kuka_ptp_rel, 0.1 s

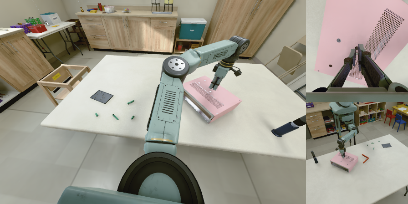R joints -2 105 94 60 75 94 62, 793 -310 143, -1 -1 -100, -87 50 0, 5. Torso joints 607. Base. Camera 233 11 574, 65 9 -75, 13 -99 0

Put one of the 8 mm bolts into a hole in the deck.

PTP_REL {A1 0.00, A2 -0.29, A3 0.24, A4 0.40, A5 0.35, A6 -0.55, A7 -0.30}
GRIP(0.0)
